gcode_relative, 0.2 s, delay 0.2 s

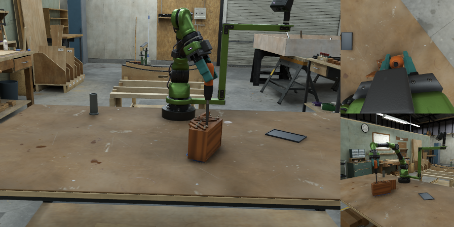R 549 93 294, 25 47 -85, 89 -46 1, 34. Camera 1688 -30 473, -97 -1 -26, -1 100 3

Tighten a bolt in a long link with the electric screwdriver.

G91 G1 X9.0 Y-1.5 Z7.8 A0.0 B0.0 C0.0 S0.1
